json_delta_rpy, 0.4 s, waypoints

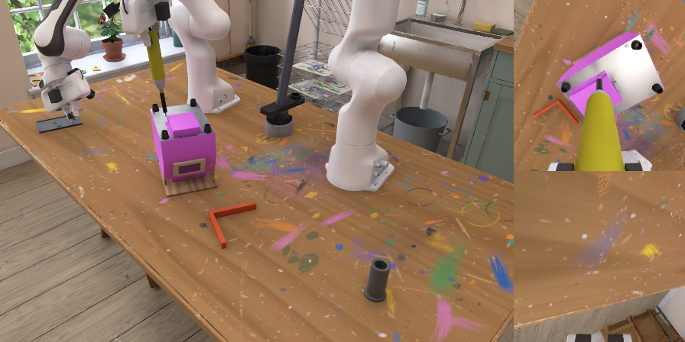R 568 -388 118, 12 57 -82, -36 79 49, 11. L 467 -2 426, -5 3 -100, -82 -57 3, 34. Camera 1031 974 735, -58 -61 -54, -73 69 0

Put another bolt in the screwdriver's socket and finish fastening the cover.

{"right": {"position": {"x": -5.7, "y": -101.1, "z": -35.3}, "rotation": {"roll": -22.9, "pitch": -7.9, "yaw": 39.9}}, "left": {"position": {"x": 0.2, "y": -0.4, "z": 1.4}, "grip": 0.00}}
